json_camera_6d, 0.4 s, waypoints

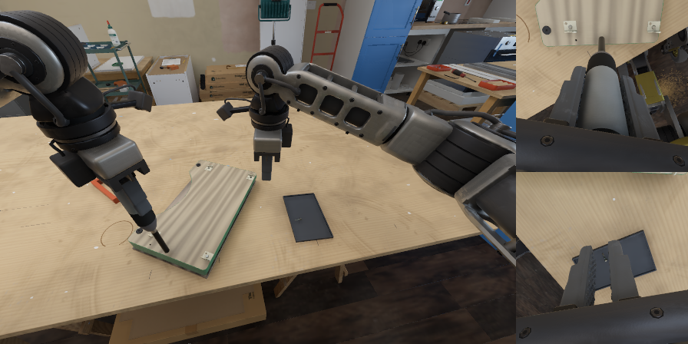R 19 -1 446, 0 74 67, 6 -67 74, 14. L -199 47 322, 2 75 67, 83 36 -43, 32. Base. Head 4 42. Camera 457, 0 -74 -67
{"right": {"position": [0.019, -0.001, 0.446], "rotation": [-0.998, -0.040, 0.049, 0.063, -0.669, 0.741], "gripper": 0.014}, "left": {"position": [-0.199, 0.047, 0.322], "rotation": [0.561, -0.562, 0.608, 0.828, 0.358, -0.432], "gripper": 0.032}, "base": [0.000, 0.000, 0.000], "head": [0.069, 0.732]}

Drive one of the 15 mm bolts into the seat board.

{"right": {"position": [0.020, -0.001, 0.445], "rotation": [-0.998, -0.045, 0.048, 0.065, -0.671, 0.739], "gripper": 0.014}, "left": {"position": [-0.200, 0.048, 0.323], "rotation": [0.561, -0.559, 0.611, 0.828, 0.368, -0.423], "gripper": 0.000}, "base": [0.000, 0.000, 0.000], "head": [0.067, 0.733]}
